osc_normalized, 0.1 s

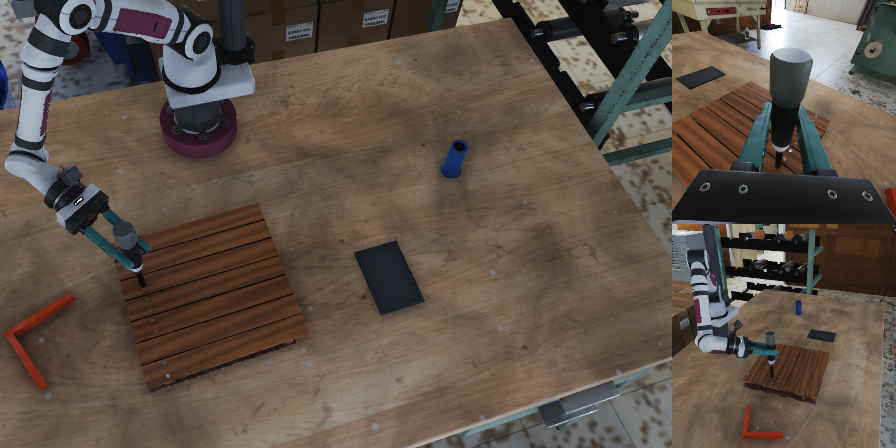R 394 -185 182, 77 56 -31, 59 -81 0, 29. Camera 1003 -117 1210, -47 24 -85, 32 94 8

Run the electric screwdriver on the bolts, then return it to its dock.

[0.000, 0.002, 0.020, 0.005, -0.003, -0.016, 0.99]
